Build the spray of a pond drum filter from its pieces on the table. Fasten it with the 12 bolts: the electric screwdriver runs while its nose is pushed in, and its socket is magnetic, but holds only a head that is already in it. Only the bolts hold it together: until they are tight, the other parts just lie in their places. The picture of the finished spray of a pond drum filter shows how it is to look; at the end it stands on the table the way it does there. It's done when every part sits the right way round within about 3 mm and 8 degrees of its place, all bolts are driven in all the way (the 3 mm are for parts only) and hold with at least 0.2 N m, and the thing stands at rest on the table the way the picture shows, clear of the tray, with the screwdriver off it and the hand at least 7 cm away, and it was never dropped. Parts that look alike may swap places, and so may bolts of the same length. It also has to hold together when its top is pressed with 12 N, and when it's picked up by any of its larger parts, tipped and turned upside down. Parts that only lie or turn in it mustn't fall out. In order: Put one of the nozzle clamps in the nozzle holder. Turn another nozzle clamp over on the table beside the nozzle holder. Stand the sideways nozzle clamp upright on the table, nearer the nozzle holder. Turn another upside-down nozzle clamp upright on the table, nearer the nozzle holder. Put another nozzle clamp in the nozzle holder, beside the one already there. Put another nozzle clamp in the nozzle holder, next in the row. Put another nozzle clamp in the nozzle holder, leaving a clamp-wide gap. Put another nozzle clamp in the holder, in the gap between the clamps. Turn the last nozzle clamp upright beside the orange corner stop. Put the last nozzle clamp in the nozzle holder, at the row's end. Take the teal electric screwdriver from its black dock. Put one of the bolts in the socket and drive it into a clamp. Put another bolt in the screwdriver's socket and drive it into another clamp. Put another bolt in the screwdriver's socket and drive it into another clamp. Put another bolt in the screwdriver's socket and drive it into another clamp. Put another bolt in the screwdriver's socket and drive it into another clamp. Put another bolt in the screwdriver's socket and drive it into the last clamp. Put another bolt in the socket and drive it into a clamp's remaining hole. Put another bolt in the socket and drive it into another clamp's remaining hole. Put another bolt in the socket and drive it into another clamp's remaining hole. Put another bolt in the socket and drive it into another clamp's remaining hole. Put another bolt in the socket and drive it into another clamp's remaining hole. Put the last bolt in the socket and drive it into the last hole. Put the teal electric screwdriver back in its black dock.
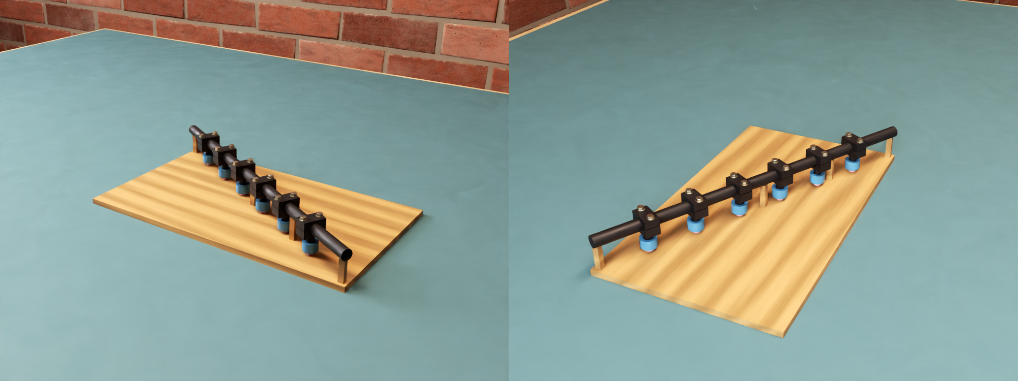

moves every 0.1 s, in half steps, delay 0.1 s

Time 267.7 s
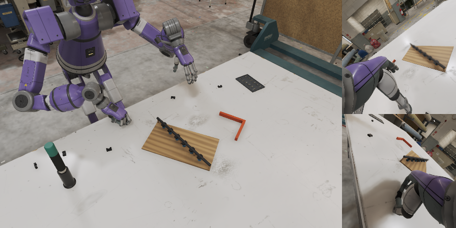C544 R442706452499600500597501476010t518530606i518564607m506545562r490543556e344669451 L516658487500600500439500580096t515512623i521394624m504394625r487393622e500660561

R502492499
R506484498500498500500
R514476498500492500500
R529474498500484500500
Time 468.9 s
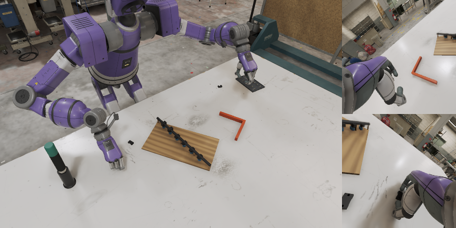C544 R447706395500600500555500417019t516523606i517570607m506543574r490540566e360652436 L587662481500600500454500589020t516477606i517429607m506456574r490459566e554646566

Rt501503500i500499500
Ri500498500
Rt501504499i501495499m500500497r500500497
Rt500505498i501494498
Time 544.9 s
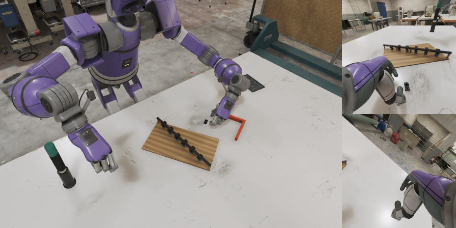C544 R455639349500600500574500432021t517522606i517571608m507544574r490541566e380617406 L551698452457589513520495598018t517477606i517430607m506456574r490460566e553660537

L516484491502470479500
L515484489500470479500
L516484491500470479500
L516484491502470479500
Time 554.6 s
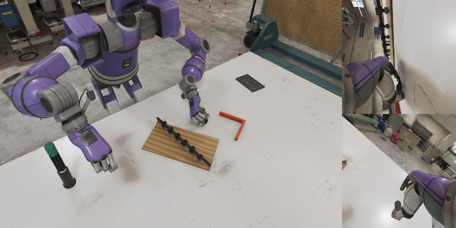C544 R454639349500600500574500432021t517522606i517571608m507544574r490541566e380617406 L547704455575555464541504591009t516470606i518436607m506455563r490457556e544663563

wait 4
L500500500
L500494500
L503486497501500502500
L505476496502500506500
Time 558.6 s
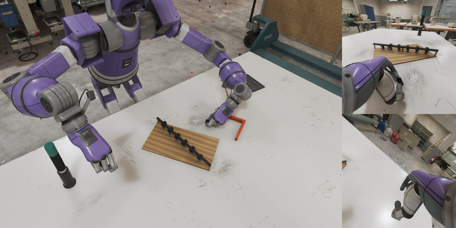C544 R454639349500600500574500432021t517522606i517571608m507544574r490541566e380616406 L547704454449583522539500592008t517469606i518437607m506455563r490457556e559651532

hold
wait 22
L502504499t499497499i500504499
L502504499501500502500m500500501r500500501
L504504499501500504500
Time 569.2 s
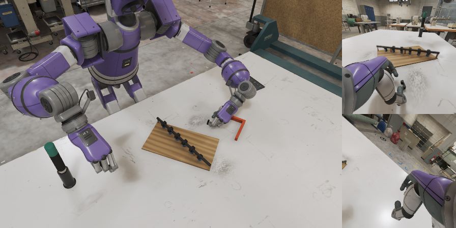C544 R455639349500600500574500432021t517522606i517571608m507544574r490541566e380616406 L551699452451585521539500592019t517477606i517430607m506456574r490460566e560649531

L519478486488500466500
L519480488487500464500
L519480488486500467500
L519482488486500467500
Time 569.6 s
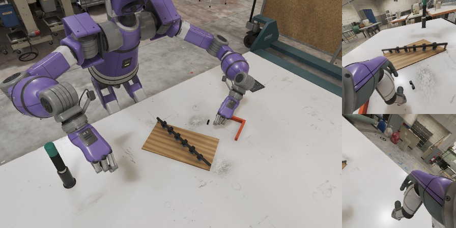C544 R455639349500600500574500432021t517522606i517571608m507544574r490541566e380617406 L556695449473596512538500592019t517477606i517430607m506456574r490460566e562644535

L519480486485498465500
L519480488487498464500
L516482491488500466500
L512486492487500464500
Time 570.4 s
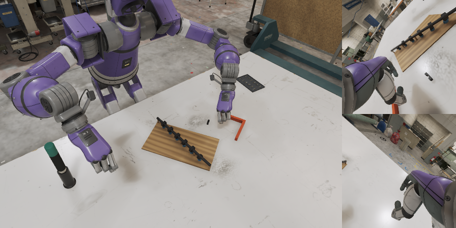C544 R455639349500600500574500432021t517522606i517571608m507544574r490541566e380617406 L563689445524597491537500593019t517477606i517430607m506456574r490460566e563640545

L475514514486500467500
L476514516485500465500
L476516516487498464500
L475516514487498464500
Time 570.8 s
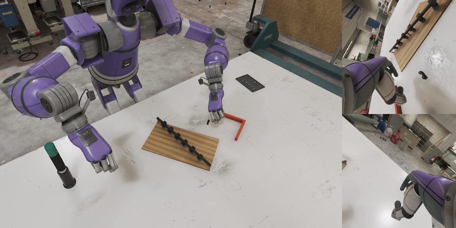C544 R455639349500600500574500432021t517522606i517571608m507544574r490541566e380617406 L559691448546587482537500593019t517477606i517430607m506456574r490460566e561642551

L475516514487500464500
L475516514487500464500e480532517
L477514515486500467500
L479512513486500469500
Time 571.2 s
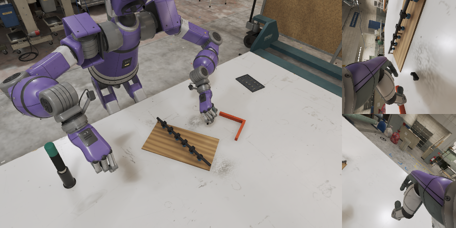C544 R455639349500600500574500432021t517522606i517571608m507544574r490541566e380617406 L554694451566570474536500593019t517477606i517430607m506456574r490460566e557649554

L482510510490500474500
L487508506494500481500
L495504504497500490500
L498502501499500496500
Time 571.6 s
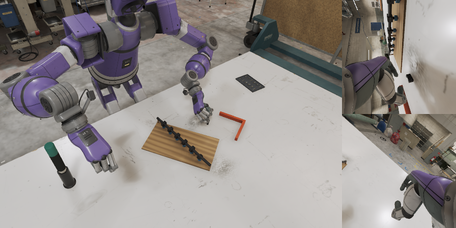C544 R455639349500600500574500432021t517522606i517571608m507544574r490541566e380617406 L551696453578555469536500593019t517477606i517430607m506456574r490460566e552655557

hold
hold
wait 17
L500508500
L500518500
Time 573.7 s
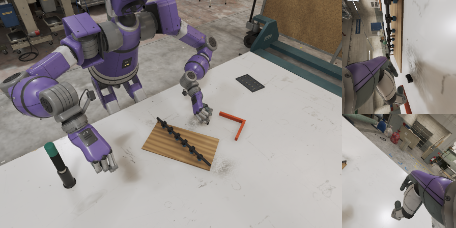C544 R455639349500600500574500432021t517522606i517571608m507544574r490541566e380617406 L551696453579553469536500593019t517477606i517430607m506456574r490460566e552656557

L500528500
L500532500
L501528502
L500520500
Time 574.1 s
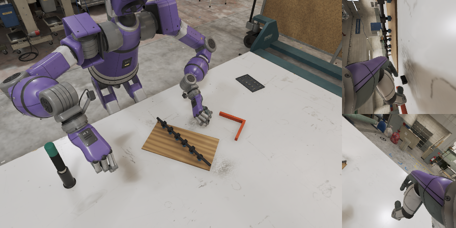C544 R455639349500600500574500432021t517522606i517571608m507544574r490541566e380617406 L551701453579553469536500593019t517477606i517430607m506456574r490460566e550658557

hold
hold
hold
hold
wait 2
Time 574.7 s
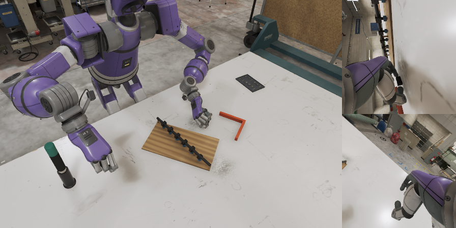C544 R455639349500600500574500432021t517522606i517571608m507544574r490541566e380617406 L551703453579553469536500593019t517477606i517430607m506456574r490460566e550659557

L500502500
hold
L500504500
hold
L500504500
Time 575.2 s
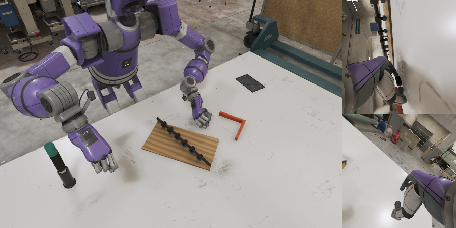C544 R455639349500600500574500432021t517522606i517571608m507544574r490541566e380617406 L551704453579553469536500593019t517477606i517430607m506456574r490460566e549659557

hold
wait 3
Li499499500
Li499499501e483516512
Lt501497500i500501500
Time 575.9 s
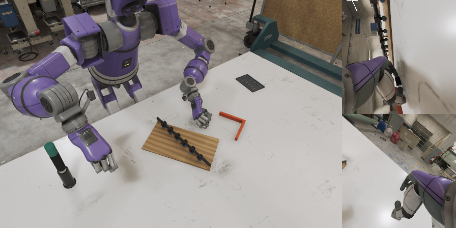C544 R455639349500600500574500432021t517522606i517571608m507544574r490541566e380617406 L551704453579553469536500593019t516477606i517430607m506456574r490460566e549659557

Li501503500
Lt501495499i501505498m500500497r500500498
Lt501494498i501506498r500500497
Lm500500497r500500497
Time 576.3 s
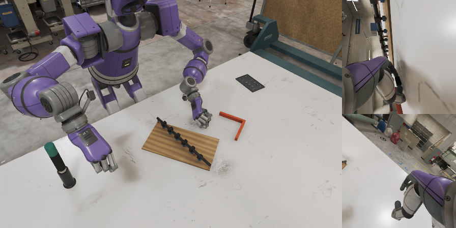C544 R455639349500600500574500432021t517522606i517571608m507544574r490541566e380617406 L551704453579553469536500593014t516474606i518433607m506456572r490460564e547661558

Lt501496499i500504499m500500497r500500497
Lt501497500m500500497r500500497
Lt501497500i501504500m500500497r500500497
Lt501496499i501504499m500500497r500499497
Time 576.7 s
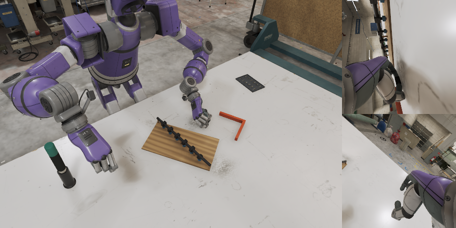C544 R454639349500600500574500432021t517522606i517571608m507544574r490541566e380617406 L551704453579553469536500593009t517470605i518435606m506456568r490460560e547661558

Lt501495499i501505499m500500497r500499497
Li501506499m500500497
Lm500500497r500499498
Lm500499498
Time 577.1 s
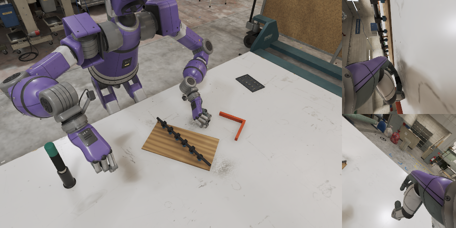C544 R454639349500600500574500432021t517522606i517571608m507544574r490541566e380617406 L550704453579553469536500593008t517470605i518436607m506456564r490459557e547661558

Lt501494498r500499499
Lr500499499
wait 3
L502498501i501506498
L502492501
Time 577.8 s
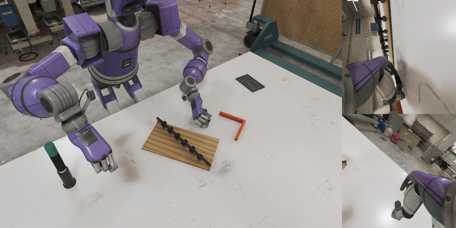C544 R454639349500600500574500432021t517522606i517571608m507544574r490541566e380617406 L550704453579553469536500593008t517469606i518436607m506455563r490457555e547661558

L504484499501500502500
L505476494502500506500
L508476493505500511500
L514482490508502520500
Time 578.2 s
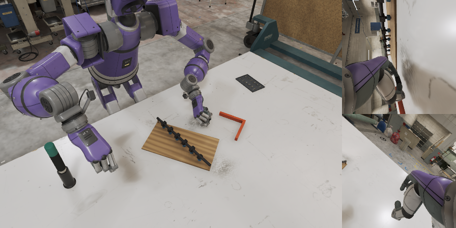C544 R455639349500600500574500432021t517522606i517571608m507544574r490541566e380617406 L551701452577556470536500593008t517469606i518436607m506455563r490457555e549660558

L519488488511502528500
L523494487512500534500
L525496486515500535500
L526498484515500535500
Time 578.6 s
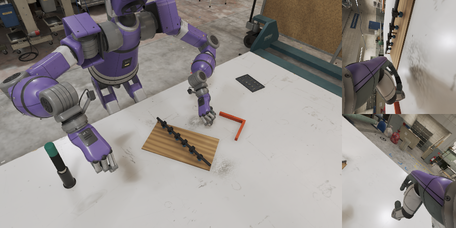C544 R455639349500600500574500432021t517522606i517571608m507544574r490541566e380617406 L555699450564573475537500593008t517469606i518436607m506455563r490457555e554653555

L524498484513500536500
L524498484513500536500
L525498486513500536500
L525500486513500536500
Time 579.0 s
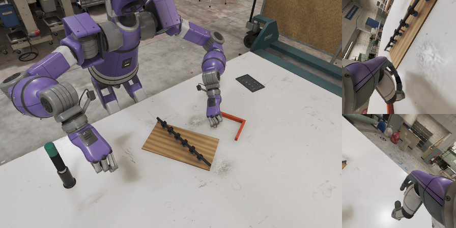C544 R455639349500600500574500432021t517522606i517571608m507544574r490541566e380617406 L560700447544588483537499593008t517469606i518436607m506455563r490457555e559647550

L521500487513500536500
L514500491515502535500
L502500499515502535500
L491502505514500538500
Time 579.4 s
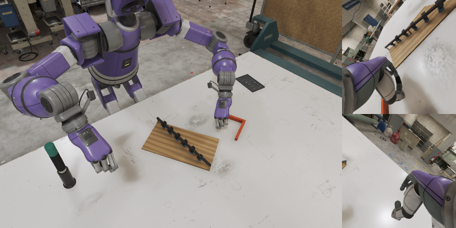C544 R455639349500600500574500432021t517522606i517571608m507544574r490541566e380617406 L563700445520598493538499592008t517469606i518436607m506455563r490457555e562644544

L484502509513500536500
L481502512513500536500
L479502513515500535500
L477502515515500535500
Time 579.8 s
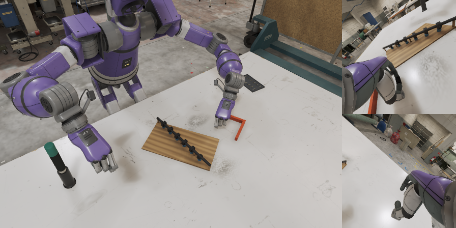C544 R455639349500600500574500432021t517522606i517571608m507544574r490541566e380617406 L558701448494600503538500592008t517469606i518436607m506455563r490457555e562644540

L477502513515500535500i500506497
L477504513515500535500e499506484
L479504513512500534500i501506497
L479504513512500534500
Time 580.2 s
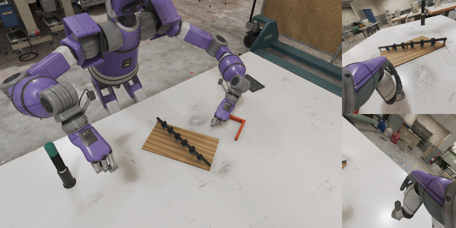C544 R454640349500600500574500432021t517522606i517571608m507544574r490541566e380617406 L552701451469594513538500592008t517469606i518437607m506455563r490457555e562646537

L481508512511500530500t500495498
L482512510510502526500
L488516508507500517500
L495518504504500507500
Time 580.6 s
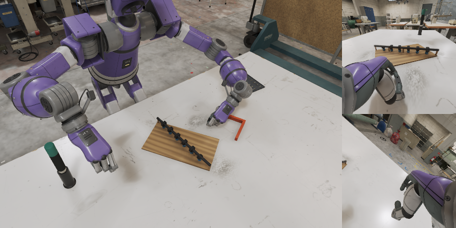C544 R455639349500600500574500432021t517522606i517571608m507544574r490541566e380617406 L548702454451585520539501592008t517469606i518437607m506455563r490457555e560649534

L498516501503500503500
L498512501
L500506500
hold
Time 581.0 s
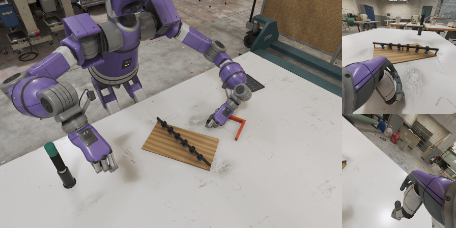C544 R455639349500600500574500432021t517522606i517571608m507544574r490541566e380617406 L547705454449583522539500592008t517469606i518437607m506455563r490457555e559651532

hold
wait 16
L500502500
hold
hold
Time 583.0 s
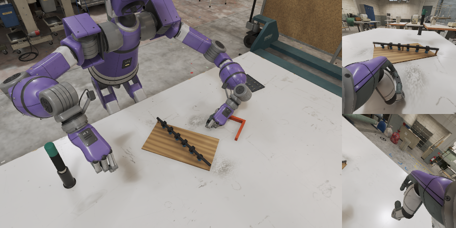C544 R455639349500600500574500432021t517522606i517571608m507544574r490541566e380617406 L547706454449583522539500592008t517469606i518437607m506455563r490457555e559651532

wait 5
Lt500496499e492514500
Lt500498499i500503499
Lt500501500i500499500
hold
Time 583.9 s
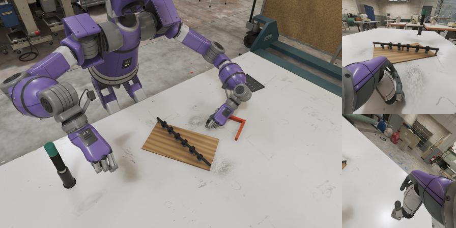C544 R455639349500600500574500432021t517522606i517571608m507544574r490541566e380617406 L547706454449583522539500592008t517469606i518437607m506455563r490457555e558653532

Lt500502500i500499500
Lt500503500i500498500
Lt500504500i500496500
Lt499505500i499495500m500501505r500502505
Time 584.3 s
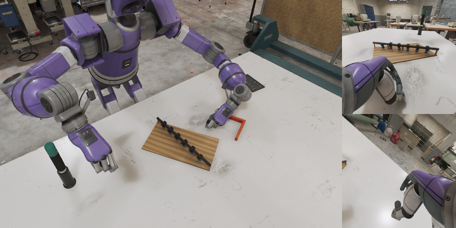C544 R455639349500600500574500432021t517522606i517571608m507544574r490541566e380617406 L547706454449583522539500592012t517472606i518434607m506455563r490457555e558653532

Lt500504500m500500506r500501505
Lm500500506r500501505
Lm500500506r500501506
Lm500501505
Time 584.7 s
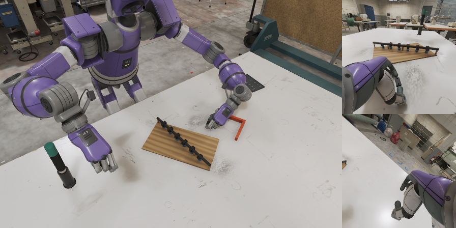C544 R455639349500600500574500432021t517522606i517571608m507544574r490541566e380617406 L547706454449583522539500592019t517477606i517430607m506456569r490458560e558652532

Lr500501504
Lm500500502
Lm500500501
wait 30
L500496500
L500492500
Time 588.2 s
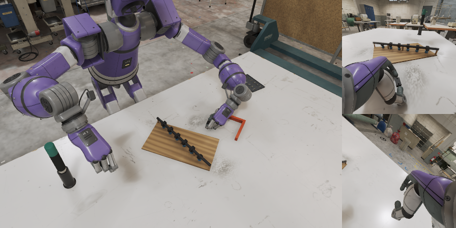C544 R455639349500600500574500432021t517522606i517571608m507544574r490541566e380617406 L547706454449583522539500592019t517477606i517429607m506456574r490460566e558652532

L507482496497500497500
L516476491495500491500
L532476482493500483500
L546480471490502476500
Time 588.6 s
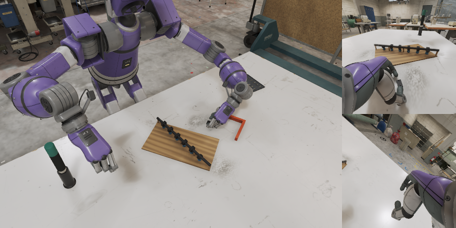C544 R455639349500600500574500432021t517522606i517571608m507544574r490541566e380617406 L549702453451585520539500592019t517477606i517429607m506456574r490460566e559651532

L549484468487502471500
L542488474486500467500
L517492493485500465500
L486492510485502465500
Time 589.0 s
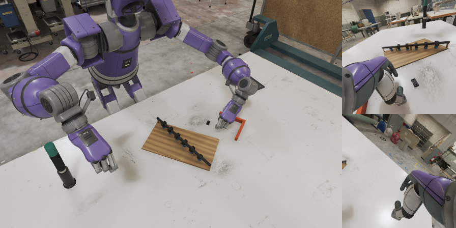C544 R455639349500600500574500432021t517522606i517571608m507544574r490541566e380617406 L559699447470594513539500592019t517477606i517429607m506456574r490460566e561648530

L463494524486502467500
L453494531487500471500e504478568
L460496527491500478500
L472498519493500485500
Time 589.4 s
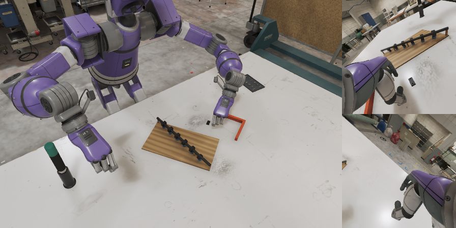C544 R455639349500600500574500432021t517522606i517571608m507544574r490541566e380617406 L554698451494600503540500592019t517477606i517429607m506456574r490460566e562645543

L484500509
hold
L498500499500502500500
hold
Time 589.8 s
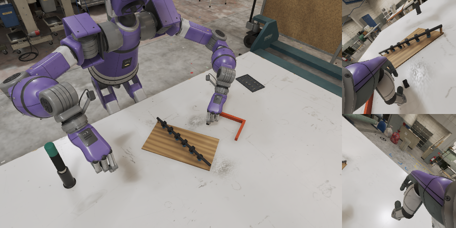C544 R455639349500600500574500432021t517522606i517571608m507544574r490541566e380617406 L551698453500600500540500592019t517477606i517429607m506456574r490460566e562643548

hold
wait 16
L498502501
L497512503
L493522504
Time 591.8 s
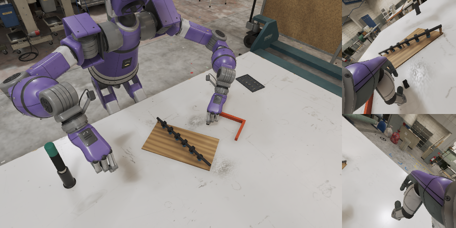C544 R455639349500600500574500432021t517522606i517571608m507544574r490541566e380617406 L550698453500600500541500591019t517477606i517429607m506456574r490460566e562643547

L492530502
L492530502
L496526501
L500516500
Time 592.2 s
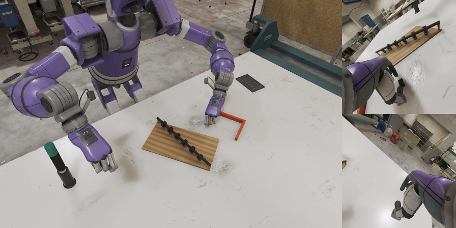C544 R455639349500600500574500432021t517522606i517571608m507544574r490541566e380617406 L549703453500600500541500591019t517477606i517429607m506456574r490460566e561645548

hold
L500502500
hold
hold
hold
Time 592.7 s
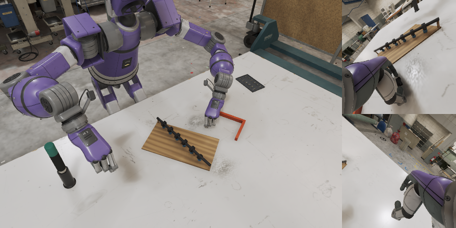C544 R455639349500600500574500432021t517522606i517571608m507544574r490541566e380617406 L549705453500600500541500591019t517477606i517429607m506456574r490460566e560646548

hold
hold
L500502500
hold
L500504500
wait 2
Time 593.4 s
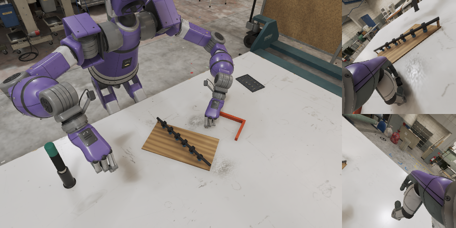C544 R455639349500600500574500432021t517522606i517571608m507544574r490541566e380617406 L549706454500600500541500591019t517477606i517429607m506456574r490460566e560646548

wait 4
Lt500498500i500502500e492514502
Lt500499500i500501500
Lt500497499i500503499m500500498r500500499
Lt500494499i501505499m500500497r500500497
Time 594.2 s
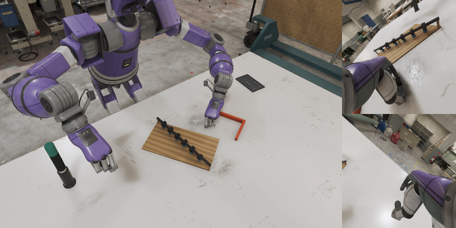C544 R455639349500600500574500432021t517522606i517571608m507544574r490541566e380617406 L549706453500600499541500591017t517476606i517431607m506456574r490460566e559648548

Li501506498m500500497
Lt501495499m500500497r500500497
Lt501496499i501504499m500500497r500500497
Lm500500497
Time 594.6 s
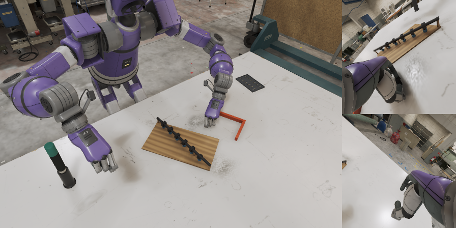C544 R455639349500600500574500432021t517522606i517571608m507544574r490541566e380617406 L549706454500600500541500591010t517471605i518435606m506456571r490460563e559648548

Lt500496499i500504499m500500497r500500497
Lt500495499i500505499m500500497
Lm500500497r500499497
Li501506498m500500497
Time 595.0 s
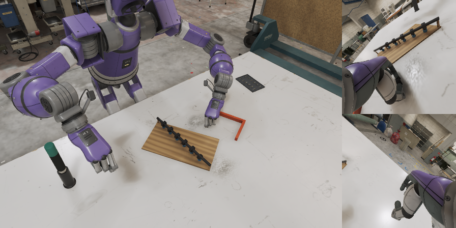C544 R455639349500600500574500432021t517522606i517571608m507544574r490541566e380617406 L549706454500600500541500591009t518470605i518436607m506456567r490460559e559648548

Lt500494498r500499498
Lm500499498r500499499
Lr500499499
Li501506498m500499499r500499499
Lr500499499
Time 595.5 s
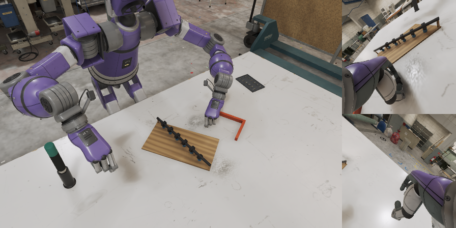C544 R454639349500600500574500432021t517522606i517571608m507544574r490541566e380617406 L549706454501600500541500591009t517470606i518436607m506455563r490458556e559648548

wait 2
L500500500
L500496500
L499488498
L497480490500502500500
